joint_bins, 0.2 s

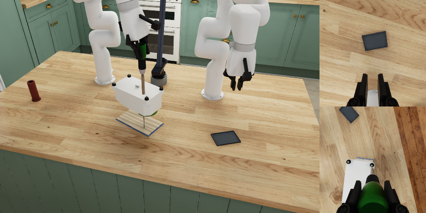R joints 17 11 27 78 4 78 -33, 481 63 415, 8 27 -96, 97 -26 0, 36. L joints 7 -26 -19 132 -9 73 8, 400 430 280, 0 1 -100, 27 -96 -1, 16. Camera 1362 370 815, -79 -21 -58, -26 97 0

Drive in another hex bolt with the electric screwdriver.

129 130 128 127 127 127 130 1 128 128 128 128 128 128 128 46
